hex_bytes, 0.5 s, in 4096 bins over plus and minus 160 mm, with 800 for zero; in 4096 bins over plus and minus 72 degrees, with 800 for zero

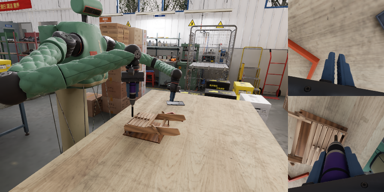R -54 252 840, 0 100 0, -97 1 -22, 34. L 229 414 1257, -16 93 -32, 77 32 55, 7. Camera 1248, 1 29 96, 100 -3 0

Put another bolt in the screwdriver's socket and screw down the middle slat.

8108208887FB804801C8A939B4576872D913CE9D8E
